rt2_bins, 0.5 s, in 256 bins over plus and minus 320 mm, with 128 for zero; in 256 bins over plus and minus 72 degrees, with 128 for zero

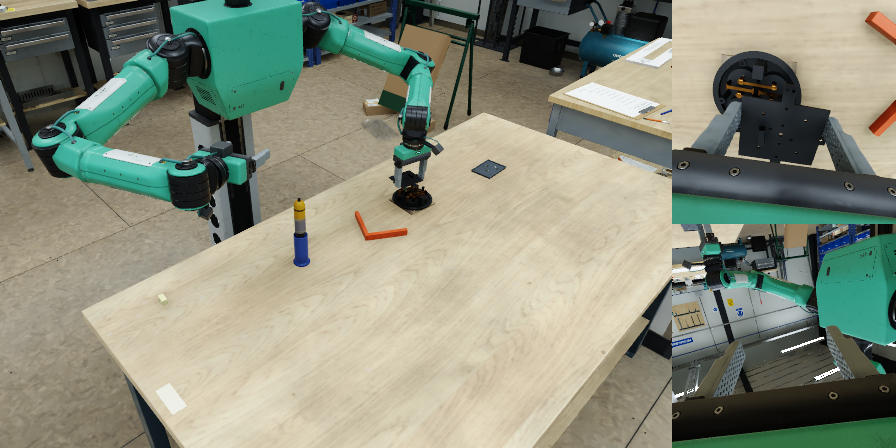R 514 -318 423, -43 89 -14, -90 -43 0, 84. L 515 270 112, -1 1 -100, -19 -98 -1, 83. Base. Camera 1381 -869 960, -59 56 -59, 69 73 0

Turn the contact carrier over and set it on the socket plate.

0 128 128 128 128 128 128 60 130 137 121 128 127 128 84 128 128 128
